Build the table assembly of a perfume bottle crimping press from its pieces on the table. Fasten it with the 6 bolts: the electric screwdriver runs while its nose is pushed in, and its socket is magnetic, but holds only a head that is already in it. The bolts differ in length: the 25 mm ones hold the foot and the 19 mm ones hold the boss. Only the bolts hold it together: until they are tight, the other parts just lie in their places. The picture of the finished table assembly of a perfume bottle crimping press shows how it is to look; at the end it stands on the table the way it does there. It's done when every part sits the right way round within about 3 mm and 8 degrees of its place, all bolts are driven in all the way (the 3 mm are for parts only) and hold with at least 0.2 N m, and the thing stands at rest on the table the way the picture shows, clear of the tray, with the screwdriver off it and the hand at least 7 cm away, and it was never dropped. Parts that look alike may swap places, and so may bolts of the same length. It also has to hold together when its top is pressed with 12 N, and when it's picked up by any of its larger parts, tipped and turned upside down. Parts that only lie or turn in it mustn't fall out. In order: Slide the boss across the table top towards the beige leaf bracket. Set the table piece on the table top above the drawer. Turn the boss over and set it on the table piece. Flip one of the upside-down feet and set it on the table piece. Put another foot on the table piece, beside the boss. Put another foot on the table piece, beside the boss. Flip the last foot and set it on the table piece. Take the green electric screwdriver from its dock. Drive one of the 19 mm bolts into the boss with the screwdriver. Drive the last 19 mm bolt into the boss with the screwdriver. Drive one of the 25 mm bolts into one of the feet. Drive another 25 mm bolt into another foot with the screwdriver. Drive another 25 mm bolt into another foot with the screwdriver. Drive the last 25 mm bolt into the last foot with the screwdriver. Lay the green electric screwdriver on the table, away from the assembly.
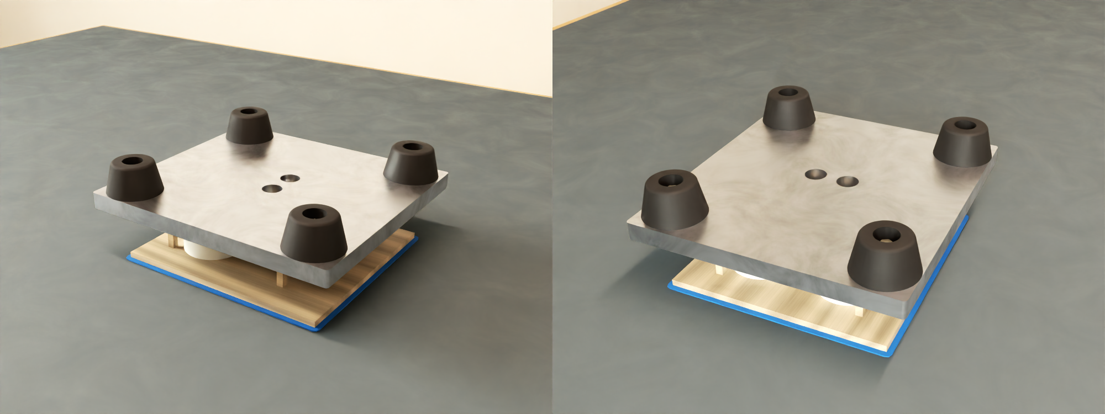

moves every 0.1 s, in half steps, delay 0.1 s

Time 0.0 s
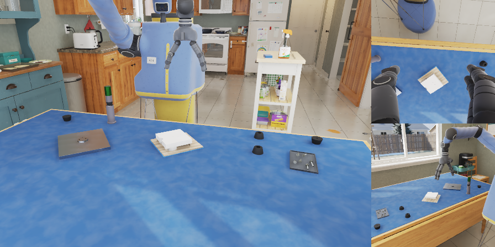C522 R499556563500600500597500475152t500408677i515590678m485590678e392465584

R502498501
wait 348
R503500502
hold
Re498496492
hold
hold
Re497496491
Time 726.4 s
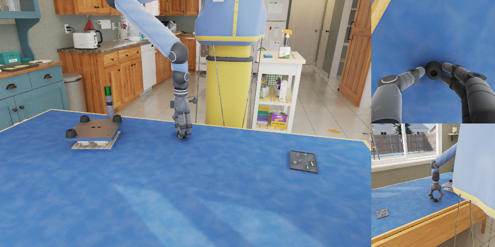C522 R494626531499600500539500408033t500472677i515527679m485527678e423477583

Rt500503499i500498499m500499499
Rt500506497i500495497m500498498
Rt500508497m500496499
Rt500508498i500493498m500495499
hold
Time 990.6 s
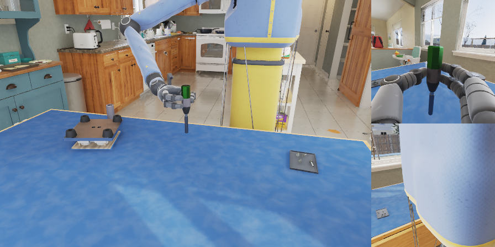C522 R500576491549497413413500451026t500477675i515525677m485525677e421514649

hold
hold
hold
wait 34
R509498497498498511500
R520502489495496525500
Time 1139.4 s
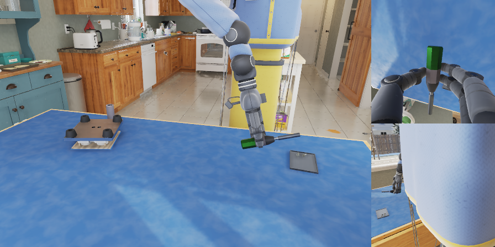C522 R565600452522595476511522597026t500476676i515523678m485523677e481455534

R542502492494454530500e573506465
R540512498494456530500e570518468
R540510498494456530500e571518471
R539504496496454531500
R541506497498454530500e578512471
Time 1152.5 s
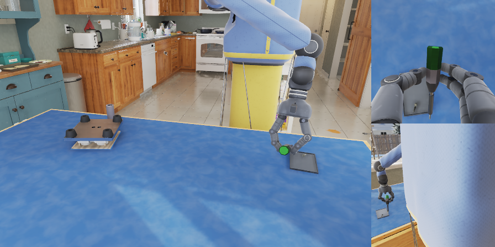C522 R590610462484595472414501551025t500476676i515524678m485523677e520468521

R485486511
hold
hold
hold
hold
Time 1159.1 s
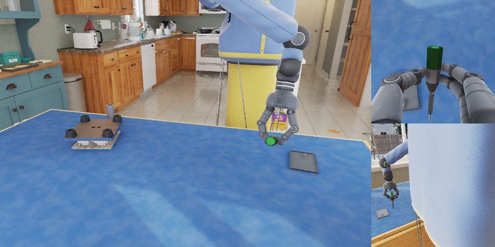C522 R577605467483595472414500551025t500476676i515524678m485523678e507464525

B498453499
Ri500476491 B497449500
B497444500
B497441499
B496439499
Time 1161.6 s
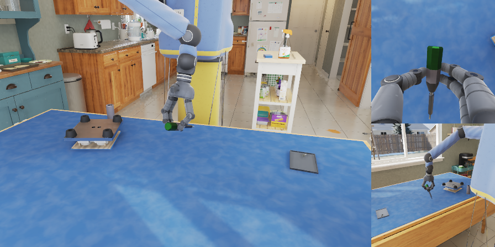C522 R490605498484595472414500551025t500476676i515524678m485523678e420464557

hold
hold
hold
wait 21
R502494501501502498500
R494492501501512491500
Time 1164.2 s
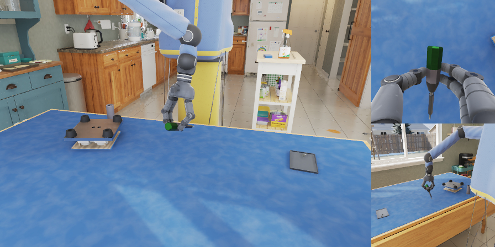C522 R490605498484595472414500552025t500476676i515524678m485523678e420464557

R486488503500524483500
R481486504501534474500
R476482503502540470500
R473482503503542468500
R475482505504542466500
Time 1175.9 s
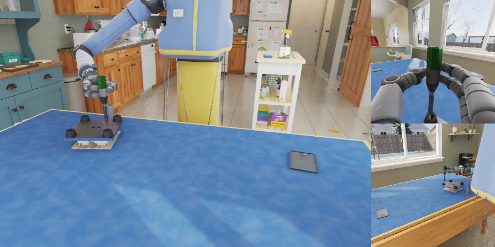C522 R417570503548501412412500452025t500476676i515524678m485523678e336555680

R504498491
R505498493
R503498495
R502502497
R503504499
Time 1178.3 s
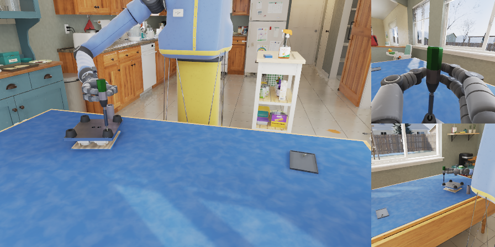C522 R417572500548500412412500452025t500476676i515524678m485523678e337557678

R503502502
R503502502
R504504501
R503504499
R502506501
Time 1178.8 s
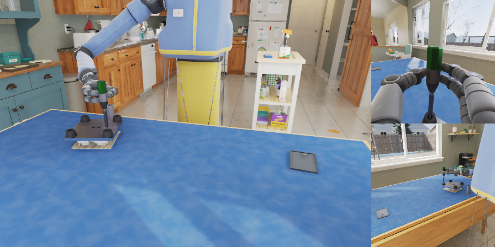C522 R418574500548500412412500452025t500476676i515524678m485523677e338557678

R502496501
hold
hold
hold
hold
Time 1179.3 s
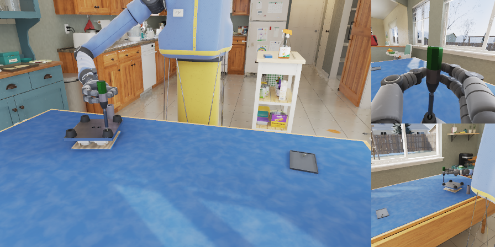C522 R417574500548500412412500452025t500476676i515524678m485523677e337557678

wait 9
R503498502
R502502504
R502504504
R501508503
R502508501
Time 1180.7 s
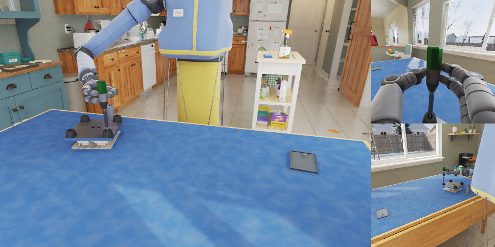C522 R417574500548500412412500452025t500476676i515524678m485523678e338558678

R503506499
R504504501
hold
R504504505
hold
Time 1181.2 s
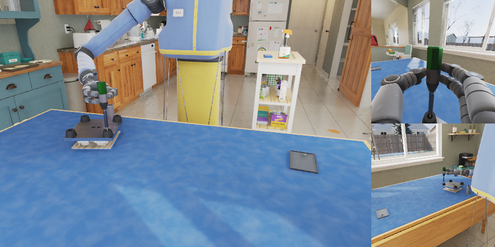C522 R417575500548500412412500452025t500476676i515524678m485523678e338558678

R502504504
R501494503
R501492503
R500494500
R499494497
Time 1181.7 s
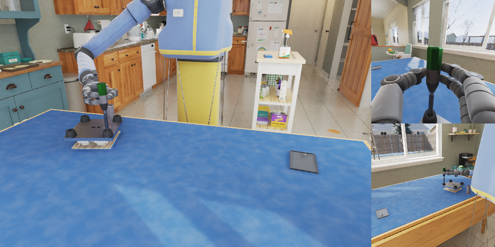C522 R417576501548500412412500452025t500476676i515524678m485523678e338558678

R502496497
R504496498
R504496501
R505494503
hold
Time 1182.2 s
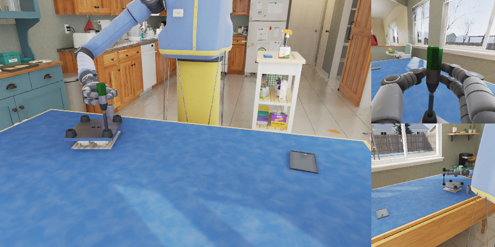C522 R417576500548501412412500452025t500476676i515524678m485523678e338558678

R503496502
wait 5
R502496501
hold
hold
hold
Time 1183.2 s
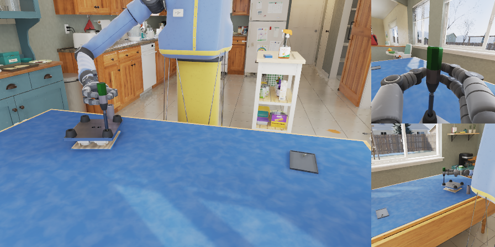C522 R417576500548501412412500452025t500476676i515524678m485523678e338558678

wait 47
R504498501
R506500502
R506504502
R504504501
R504504501
R504502501
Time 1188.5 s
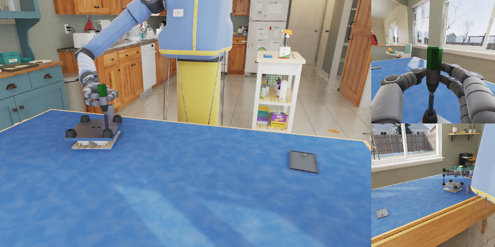C522 R418577500548501412412500452025t500476676i515524678m485523677e339559678

R503502502
R503502502
R502502501
R502502501
R502496501i500475490
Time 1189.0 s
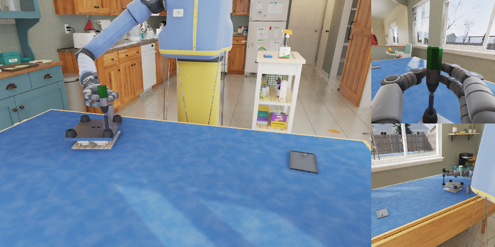C522 R418578500548500412412500452025t500476676i515524678m485523677e339559678

hold
hold
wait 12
R504498501
R503500502
R502502501
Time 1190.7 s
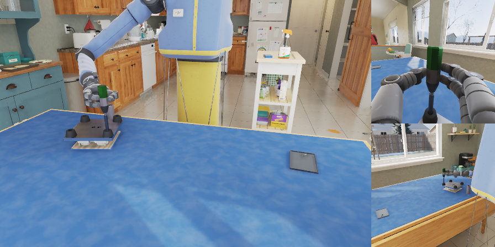C522 R418578500548500412412500452025t500476676i515524678m485523677e339560678

R502504501
hold
R502504501
R502506501
hold
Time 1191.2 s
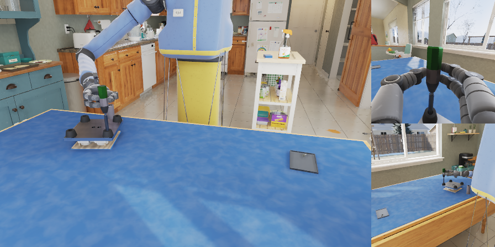C522 R418579500548500412412500452025t500476676i515524678m485523677e339560678

R503504502
hold
Rt500529487
Rt500527488m500475489
R502506501i500473488
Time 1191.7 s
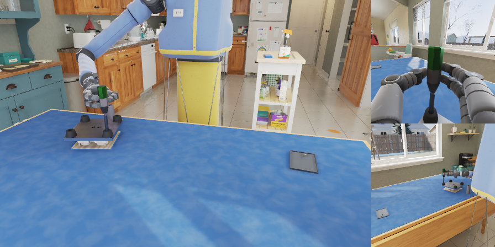C522 R418579500549500413413500451025t500478675i515525679m485525679e339560678

Rt500526489i500472488m500474489
Rt500527488i500473489m500475490
hold
hold
Rm500474489
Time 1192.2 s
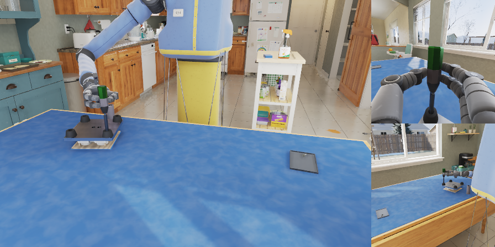C522 R418578500549500413413500451026t500477675i515525678m485525678e339560678

Rt500528487i500475490m500476491
Rt500529487
hold
hold
R502500504
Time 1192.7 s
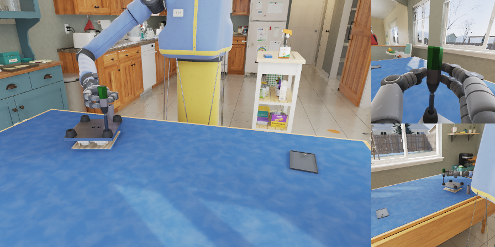C522 R418579500548500412412500452026t500477675i515525678m485525678e339560678

R502494504
R502490501
R502488501
R502488501
hold
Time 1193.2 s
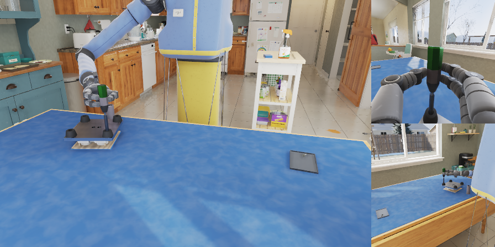C522 R418578500548501412412500452026t500477675i515525678m485525678e339559678

R503488502
hold
hold
hold
hold
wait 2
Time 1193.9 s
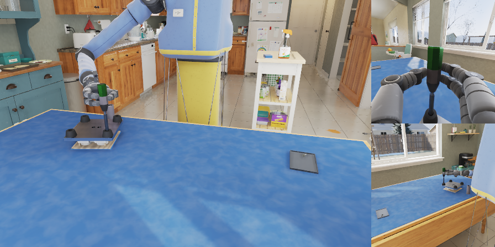C522 R418577500548500412412500452026t500477675i515525678m485525678e339559678

hold
hold
hold
hold
hold
hold
Rt500529486
hold
hold
hold
hold
hold
hold
Ri500476491
hold
hold
hold
hold
hold
hold
hold
hold
hold
hold
hold
hold
hold
hold
hold
hold
Rt500530486
hold
hold
hold
hold
hold
hold
hold
hold
hold
hold
hold
hold
hold
hold
hold
R502496501
hold
hold
hold
hold
hold
hold
hold
R502496501
Rt500530485
hold
Rm500477491
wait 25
Ri500477492
hold
hold
Ri500476491
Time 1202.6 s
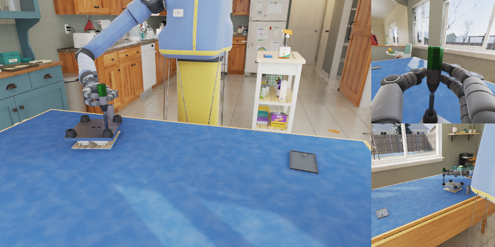C522 R418577500548500412412500452026t500477675i515525678m485525678e339559678

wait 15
R502494504
R503494507
R503496507
hold
hold
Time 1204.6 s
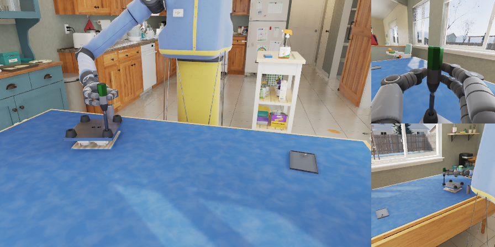C522 R418577501548500412412500452026t500477675i515525678m485525678e338559679

hold
hold
hold
hold
hold
hold
hold
hold
hold
hold
hold
hold
hold
hold
hold
hold
Rt500530485
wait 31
R503498499
R503500495
R502500497
R503500499
R502502501
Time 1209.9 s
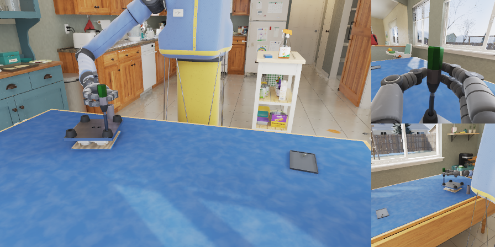C522 R418577500548501412412500452026t500477675i515525678m485525678e339560678

R502502501
R502500501
R504502501
R503504502
R502496501
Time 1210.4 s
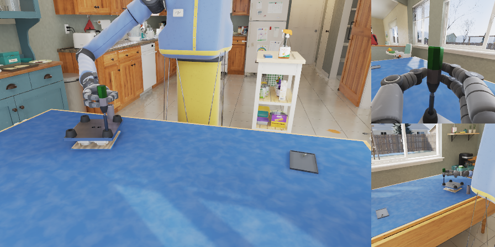C522 R418578500548500412412500452026t500477675i515525678m485525678e339560678

hold
hold
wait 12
R503498502
R502500501
R502504501
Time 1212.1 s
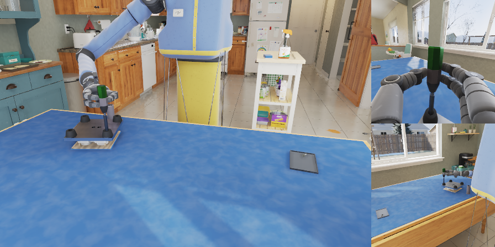C522 R418578500548500412412500452026t500477675i515525678m485525678e339560678

R502506501
hold
R502504501
hold
R503504502
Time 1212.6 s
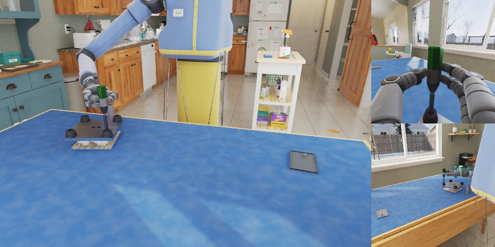C522 R417579500548500412412500452026t500477675i515525678m485525678e340560678

hold
R503506502
hold
hold
R501506503
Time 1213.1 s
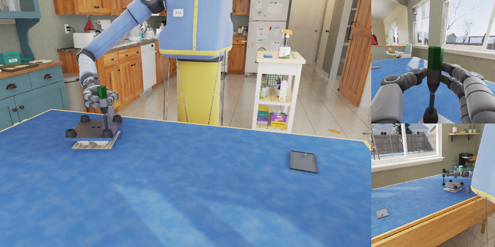C522 R418579500548500412412500452026t500478675i515526679m485526678e340561678

hold
hold
hold
hold
hold
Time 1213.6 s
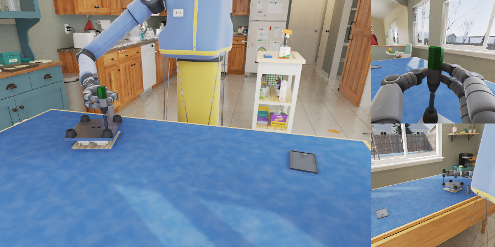C522 R418579500548500412412500452026t500478674i515526679m485526678e340561678

Rm500475491
Ri500474490
Rt500526488i500471489m500472489
Rt500525489m500473489
Ri500472489
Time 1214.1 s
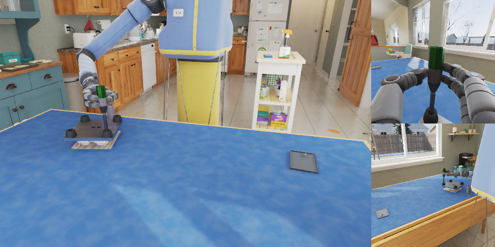C522 R418578500549500413413500451026t500479674i515527679m485527679e340561678

R503512499m500474490
Rt500527488i500474490
R505510503m500475491
Rt500528487
R504512505
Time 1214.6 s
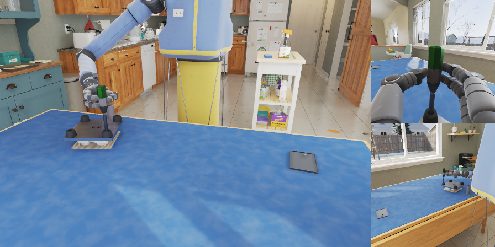C522 R418578500548500412412500452026t500478674i515526679m485526678e340561678

R504512505m500476491
hold
hold
R501512506
hold
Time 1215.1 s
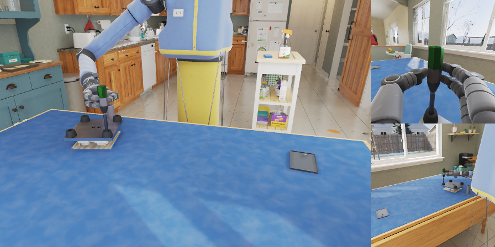C522 R418578500548500412412499452026t500478674i515526679m485526678e340561678

hold
R501512503
R500512500
hold
hold
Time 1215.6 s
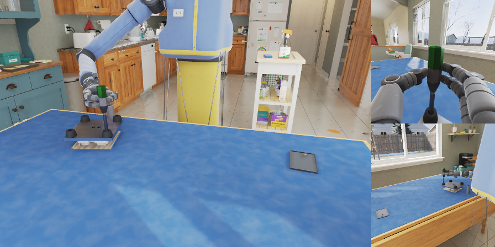C522 R417578500548499412412500452026t500478674i515526679m485526678e340561678

hold
hold
hold
Rt500529486
hold
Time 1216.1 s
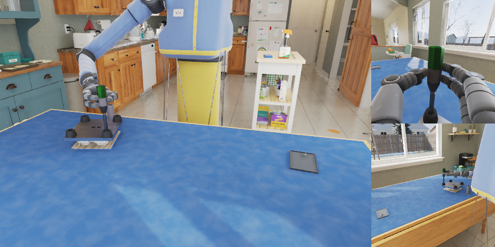C522 R417578500548499412412500452026t500478674i515526679m485526678e340561678

hold
hold
hold
R503506502
R503500502
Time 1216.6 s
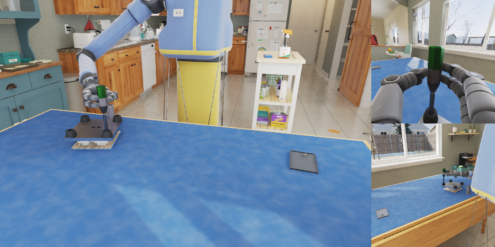C522 R417578500548500412412500452026t500478674i515526679m485526678e340561678

R502494504i500475491
R502488504m500476492
R504490505
hold
hold
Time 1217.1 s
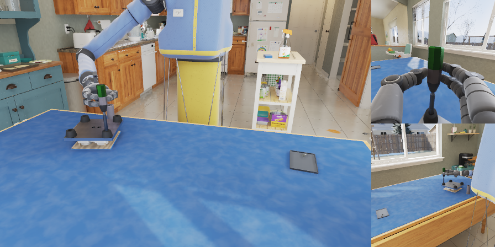C522 R417577500548501412412500452026t500478674i515526679m485526678e339560678

hold
hold
hold
hold
hold
hold
hold
Rm500477492
Rt500530485
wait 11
Ri500476491
hold
hold
hold
hold
hold
hold
Rt500530484
hold
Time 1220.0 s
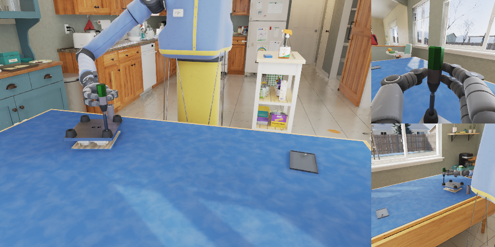C522 R418577500548500412412500452026t500478674i515526679m485526678e339560678

hold
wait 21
Rt500530484
R503496499
R504496498
hold
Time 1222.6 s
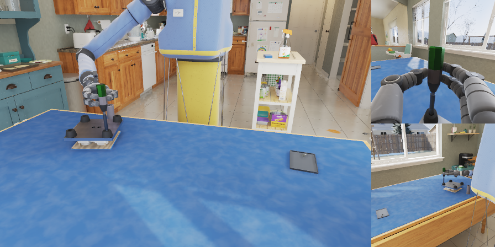C522 R418577500548500412412500452025t500479674i515527679m485527679e339560678

R504496501
hold
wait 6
Ri500475492
hold
hold
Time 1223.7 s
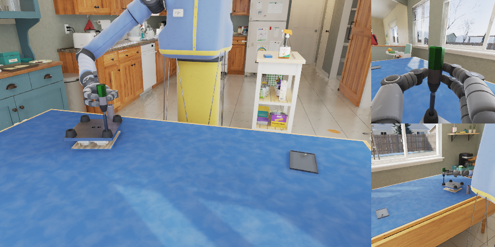C522 R418577500548501412412500452026t500479674i515527679m485527679e339560678

hold
Rm500476492
hold
hold
Ri500474491
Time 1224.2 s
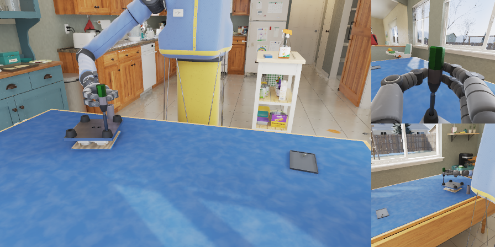C522 R418577500548501412412500452025t500480673i515527679m485527679e339560678

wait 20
Rt500530484
hold
hold
hold
hold
hold
hold
hold
hold
hold
hold
hold
hold
R503496502
R504496505
R505496506
hold
hold
hold
hold
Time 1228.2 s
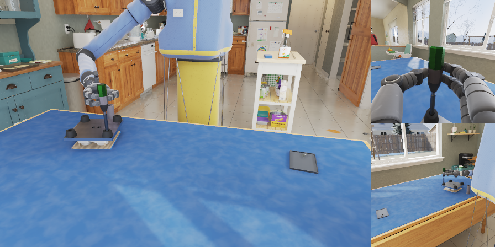C522 R418577500548501412412500452025t500480673i515528679m485527679e339560679

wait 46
R501496498
R501498496
R501500496
R501500498
R502502501
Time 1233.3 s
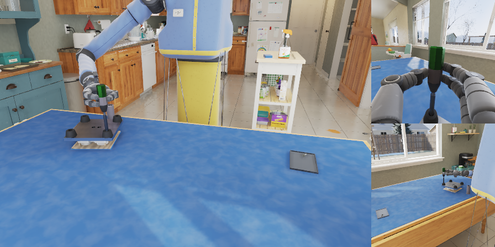C522 R418577499548500412412500452025t500480673i515528679m485527679e340560678

R502496501i500474491
hold
hold
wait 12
R502492501
R503488502
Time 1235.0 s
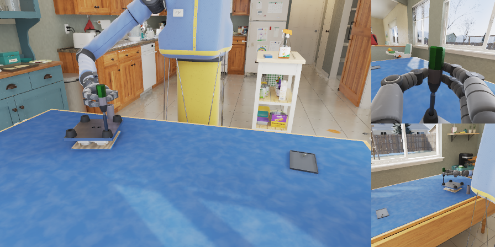C522 R418577499548501412412500452025t500480673i515528679m485527679e340560678

R503488502
R503492502
hold
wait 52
R501494503
R499494504
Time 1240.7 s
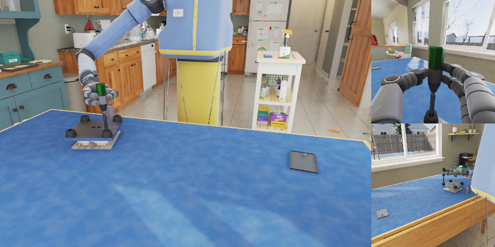C522 R418576500548501412412500452025t500480673i515528679m485527679e339560678

R500496507
R502498508
hold
hold
hold
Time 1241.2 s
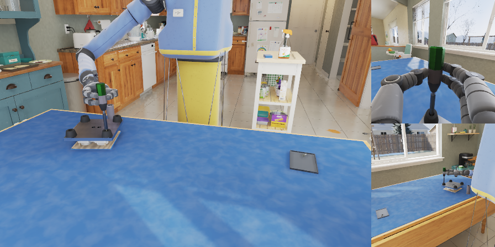C522 R417576501548500412412500452025t500480673i515528679m485527679e339560679

hold
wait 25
Rt500530483
hold
hold
Rt500530484
